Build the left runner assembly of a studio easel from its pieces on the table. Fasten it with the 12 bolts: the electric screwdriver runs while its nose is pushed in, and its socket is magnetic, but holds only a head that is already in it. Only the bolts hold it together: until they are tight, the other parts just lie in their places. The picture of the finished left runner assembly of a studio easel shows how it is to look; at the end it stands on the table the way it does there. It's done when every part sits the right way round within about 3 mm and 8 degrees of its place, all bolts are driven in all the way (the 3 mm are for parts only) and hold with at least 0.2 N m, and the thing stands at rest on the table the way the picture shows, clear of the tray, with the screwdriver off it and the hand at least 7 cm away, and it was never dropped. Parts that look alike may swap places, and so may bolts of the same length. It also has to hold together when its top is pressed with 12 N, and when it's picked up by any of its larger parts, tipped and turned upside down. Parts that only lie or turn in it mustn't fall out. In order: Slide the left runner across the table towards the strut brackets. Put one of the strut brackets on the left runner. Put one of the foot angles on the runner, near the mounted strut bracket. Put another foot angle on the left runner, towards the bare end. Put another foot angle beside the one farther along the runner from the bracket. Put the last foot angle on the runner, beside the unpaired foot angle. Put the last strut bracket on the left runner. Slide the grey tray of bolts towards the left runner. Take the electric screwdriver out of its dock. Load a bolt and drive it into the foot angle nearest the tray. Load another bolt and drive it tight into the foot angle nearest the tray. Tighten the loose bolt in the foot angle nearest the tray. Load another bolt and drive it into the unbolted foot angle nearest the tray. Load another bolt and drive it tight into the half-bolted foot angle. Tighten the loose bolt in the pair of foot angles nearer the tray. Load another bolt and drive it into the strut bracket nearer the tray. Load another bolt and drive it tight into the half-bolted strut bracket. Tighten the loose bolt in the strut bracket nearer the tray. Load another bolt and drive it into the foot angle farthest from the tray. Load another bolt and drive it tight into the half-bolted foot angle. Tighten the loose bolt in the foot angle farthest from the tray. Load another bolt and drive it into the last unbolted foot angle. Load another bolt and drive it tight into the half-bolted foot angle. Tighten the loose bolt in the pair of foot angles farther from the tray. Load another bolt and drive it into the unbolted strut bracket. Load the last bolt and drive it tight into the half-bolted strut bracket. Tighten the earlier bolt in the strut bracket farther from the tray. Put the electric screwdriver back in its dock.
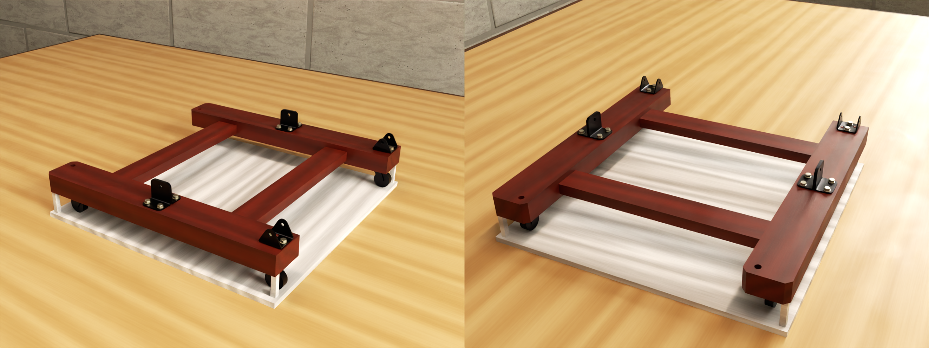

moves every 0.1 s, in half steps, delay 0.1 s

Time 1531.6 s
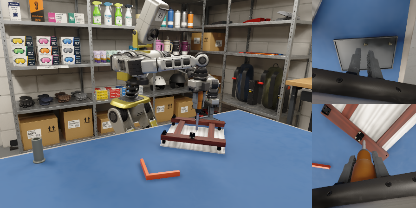C515 R545577511500600500579500561035e474532521 L585621607500600500481500598015e579562678

hold
hold
hold
hold
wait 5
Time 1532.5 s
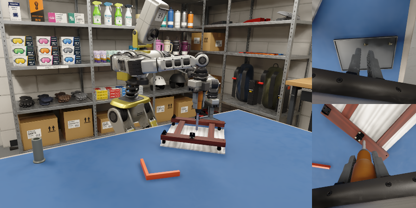C515 R545577511500600500579500561035e474532521 L585621607500600500481500598015e579562678

hold
hold
hold
hold
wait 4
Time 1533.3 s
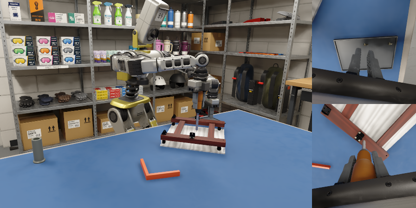C515 R545577511500600500579500561035e474532521 L585621607500600500481500598015e579562678

hold
hold
hold
hold
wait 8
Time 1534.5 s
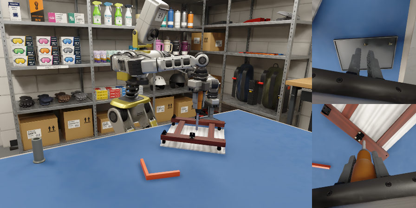C515 R545577511500600500579500561035e474532521 L585621607500600500481500598015e579562678

hold
hold
hold
hold
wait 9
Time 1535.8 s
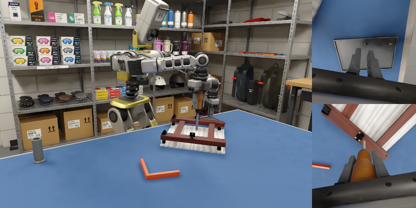C515 R545577511500600500579500561035e474532521 L585621607500600500481500598015e579562678

hold
hold
hold
hold
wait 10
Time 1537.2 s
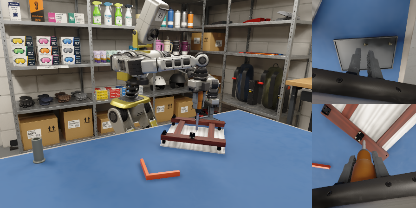C515 R545577511500600500579500561035e474532521 L585621607500600500481500598015e579562678

hold
hold
hold
hold
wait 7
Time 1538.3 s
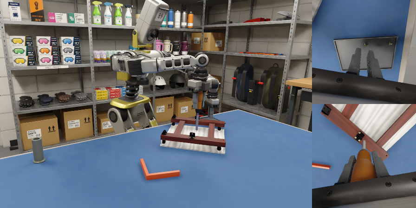C515 R545577511500600500579500561035e474532521 L585621607500600500481500598015e579562678

hold
hold
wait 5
L500502500
L497506500500504500500
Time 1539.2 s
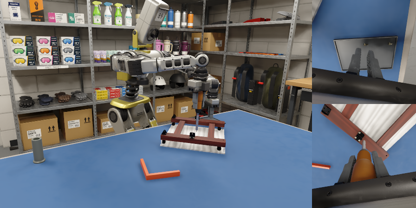C515 R545577511500600500579500561035e474532521 L585621607500600500481500598015e579562678

L496514501500506500500
L493522501500508500500
L493524501502508499500
L496522498
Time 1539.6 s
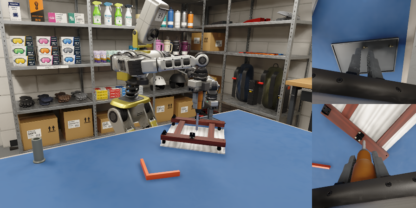C515 R545577511500600500579500561035e474532521 L583625607500600500486500599015e579563678

L499518498499502498500
L500510500
L501504502
hold
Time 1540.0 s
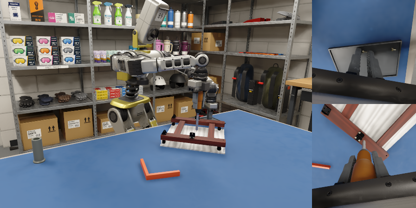C515 R545577511500600500579500561035e474532521 L583628606501600500487500599015e578565678

L500502500500500500497
L500502500500500500496
L500502500500500500508
hold
L500502500500500500508
hold
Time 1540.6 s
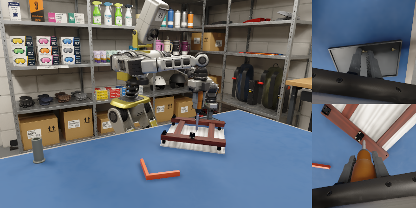C515 R545577511500600500579500561035e474532521 L583628606501600500487500599013e578565678

L500502500500500500497
hold
hold
hold
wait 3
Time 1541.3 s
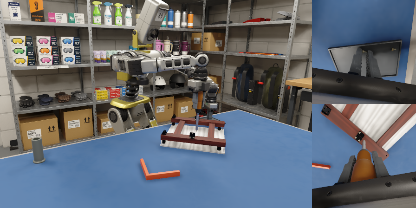C515 R545577511500600500579500561035e474532521 L583628606501600500487500599010e578565678

hold
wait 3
L500500500
L498496501
L500492503
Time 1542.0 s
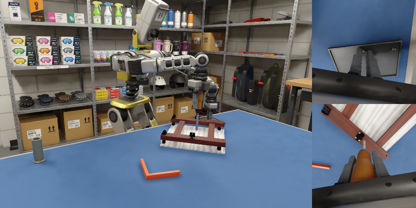C515 R545577511500600500579500561035e474532521 L583628606501600500487500599010e578565678

L507490505
L508490506
L508496506
L507502505
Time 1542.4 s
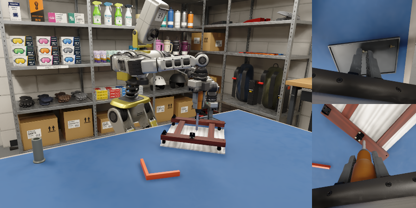C515 R545577511500600500579500561035e474532521 L584626607501600500487500599010e579564679

L505508503
L503510503
L501508502
hold
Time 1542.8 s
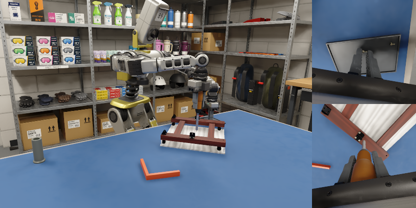C515 R545577511500600500579500561035e474532521 L585627608501600500487500599010e578564680

hold
L500500500500500500506
hold
hold
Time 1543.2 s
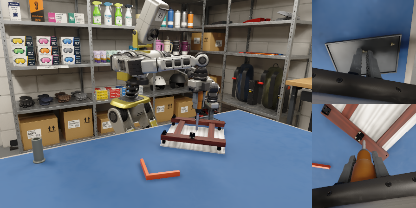C515 R545577511500600500579500561035e474532521 L586628608501600500487500599015e578565680

hold
hold
hold
hold
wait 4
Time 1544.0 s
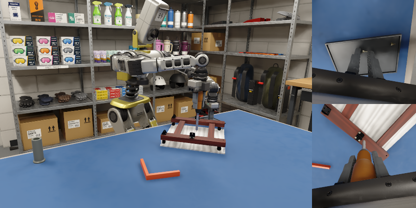C515 R545577511500600500579500561035e474532521 L586628608501600500487500599016e578565680

hold
hold
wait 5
L500496500
L500492500500498500500
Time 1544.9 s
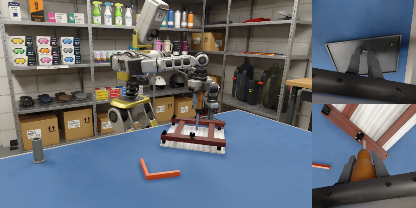C515 R545577511500600500579500561035e474532521 L586628608501600500487500599016e578565680

L500486500500486500500
L498484501500474500503
L498486501500456500500
L498488504500440500496
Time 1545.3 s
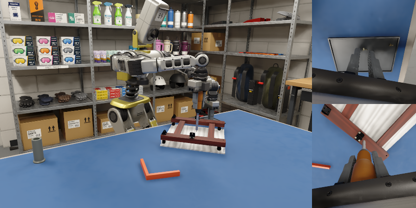C515 R545577511500600500579500561035e474532521 L585625608501600500473500596019e579564680

L497492503498430501500e498502504
L497494503498426501495
L497494505500424500500
L497494505501422502500
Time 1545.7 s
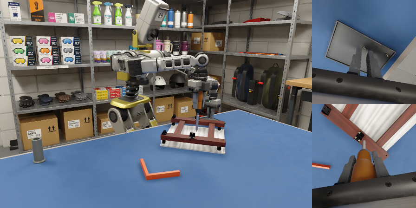C515 R545577511500600500579500561035e474531521 L585623609500600500427500568013e578565681

L495494504500422500500
L497496503500426500500e498506504
L497496503500442500500
L500496500499460498503e479540497
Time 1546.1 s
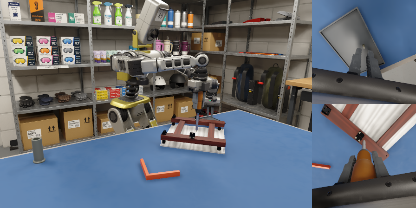C515 R545577511500600500579500561035e474532521 L584622610500600500402500518013e577567682

L499496498499468498500e448584487
L497500503500472500494e436590476
R500500500 L498500507502474499500e444570475
L498500504502480499500e459546477
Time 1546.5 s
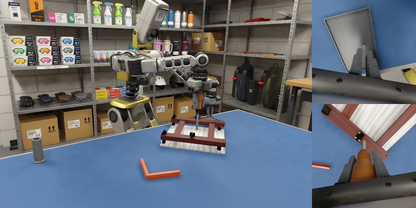C515 R545577511500600500579500561035e474532521 L584621610500600500400500494010e568581679

L498500501
hold
L501500502500500500500
hold
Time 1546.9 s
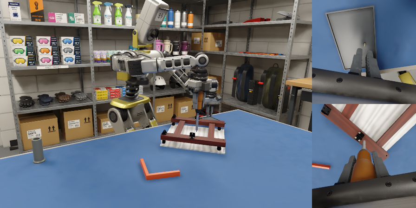C515 R545577511500600500579500561035e474532521 L584621611500600500401500487010e563587677

L500500500
hold
hold
hold
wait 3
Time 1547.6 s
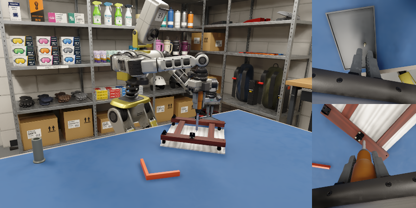C515 R545577511500600500579500561035e474532521 L584621611500600500401500487010e563587677

hold
hold
hold
hold
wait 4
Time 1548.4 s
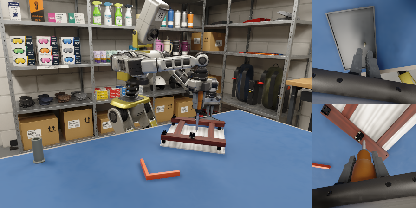C515 R545577511500600500579500561035e474532521 L584621611500600500401500487010e563587677

hold
hold
hold
hold
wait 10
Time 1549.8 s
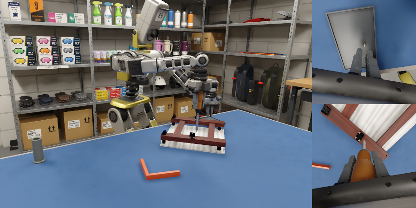C515 R545577511500600500579500561035e474532521 L584621611500600500401500487010e563587677

hold
hold
hold
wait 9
R497500505 L499504498
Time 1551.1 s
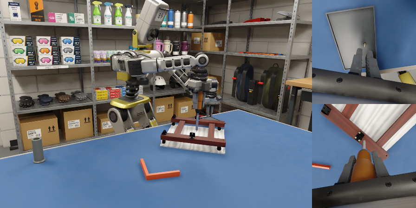C515 R545577511500600500579500561035e474532521 L584621611500600500401500487010e563587677

R491504511 L499510498
R489510512 L500518500
R491518511 L500524500
R494524508 L500524500
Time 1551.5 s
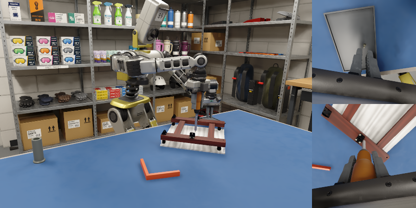C515 R544578513500600500579500561035e472532520 L584623610500600500401500487010e562587677

R496524501 L498522501
R499516498 L499516498
R500510500 L499508498
R501506502 L502504499500500500500
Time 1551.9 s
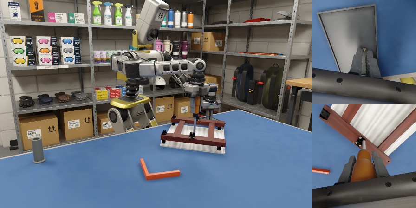C515 R543583514500600500579500561035e471535519 L583628610500600500401500487010e561589677

R501506502 L500504500500500500496
R500506500
R500506500 L500504500500500500497
R500504500500500500500
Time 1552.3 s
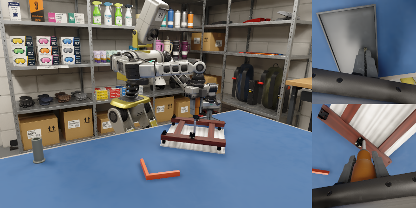C515 R543585514500600500579500561035e471536519 L583628610500600500401500487002e561589677

hold
R502506499
R502508499
hold
